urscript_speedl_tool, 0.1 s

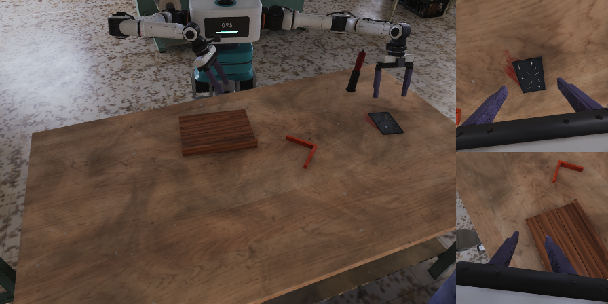R -17 785 1196, 48 86 -16, -33 0 -94, 62. L 713 815 1185, 4 93 -38, 100 0 10, 118. Base. Camera 1693, 0 70 71, 100 0 0

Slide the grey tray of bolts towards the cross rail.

speedl(in_tool([0.000, 0.000, 0.000, 0.00, 0.00, 0.00]), a=5) # right
rq_move(131) # right
speedl(in_tool([-0.004, -0.006, 0.029, 0.00, 0.00, 0.00]), a=5) # left
rq_move(19) # left
set_base([0.000, 0.000, 0.00])
